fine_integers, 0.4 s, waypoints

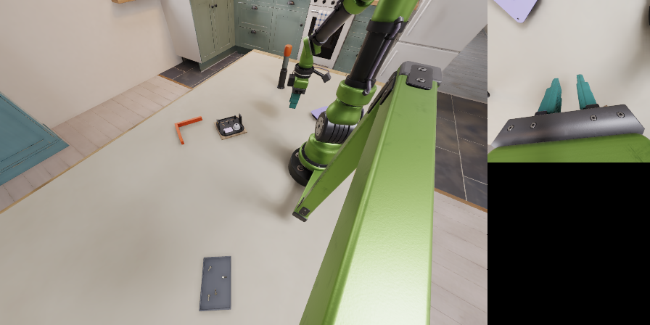R 191 -208 871, 4 -1 -100, -39 92 -2, 30. Camera 21 439 1297, 33 -49 -81, -83 -56 0
19140,-20767,87091,-6166,30374,-228,3047

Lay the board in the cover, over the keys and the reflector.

13826,-24507,86778,1371,30960,-478,3047
